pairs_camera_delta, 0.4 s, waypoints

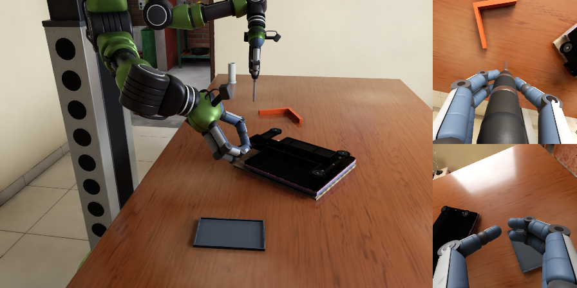R 62 13 723, 74 66 12, -36 54 -77, 10, tips 0 -14 130, 12 13 131, -12 13 131. L 137 -263 1285, 0 90 44, -3 44 -90, 19, tips 0 20 145, 12 -17 146, -12 -14 145. Base. Camera 511, -2 -91 -42

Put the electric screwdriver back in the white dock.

R: position x=+0 y=-1 z=+1 rotation rx=-0.2 ry=-0.3 rz=+0.1 grip=-1 thumb thumb_x=+0 thumb_y=+0 thumb_z=+0 index index_x=+0 index_y=+0 index_z=+0 middle middle_x=+0 middle_y=+0 middle_z=+0 | L: position x=+0 y=-1 z=+1 rotation rx=+0.0 ry=-0.1 rz=+0.2 grip=-14 thumb thumb_x=+0 thumb_y=-31 thumb_z=-15 index index_x=+0 index_y=+27 index_z=-13 middle middle_x=+0 middle_y=+21 middle_z=-10
